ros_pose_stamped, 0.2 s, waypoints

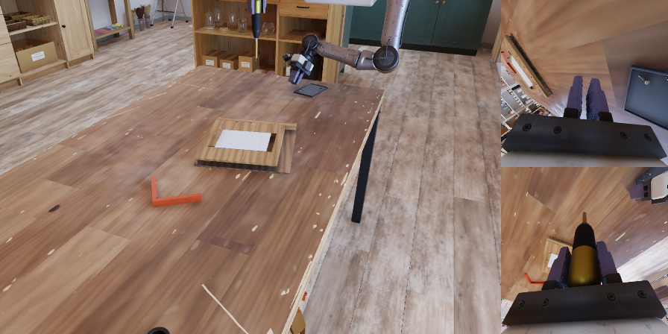R 425 -244 378, -1 0 -100, -73 68 0, 36. L 285 -120 71, 60 -23 -77, -60 50 -62, 11. Base. Camera 1952 327 650, -80 -31 -51, -36 93 0
right_pose: {position: {x: 0.4245, y: -0.2443, z: 0.3785}, orientation: {x: 0.400, y: -0.916, z: 0.001, w: 0.003}}
right_gripper: {position: 0.0356}
left_pose: {position: {x: 0.2851, y: -0.1198, z: 0.0708}, orientation: {x: -0.429, y: 0.837, z: -0.255, w: 0.226}}
left_gripper: {position: 0.0105}
base: {forward: 0.0000, left: 0.0000, turn_left: 0.000}

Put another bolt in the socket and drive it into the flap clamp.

right_pose: {position: {x: 0.4247, y: -0.2442, z: 0.3797}, orientation: {x: 0.400, y: -0.916, z: 0.001, w: 0.003}}
right_gripper: {position: 0.0003}
left_pose: {position: {x: 0.2527, y: -0.0961, z: 0.0671}, orientation: {x: -0.549, y: 0.795, z: -0.217, w: 0.136}}
left_gripper: {position: 0.0098}
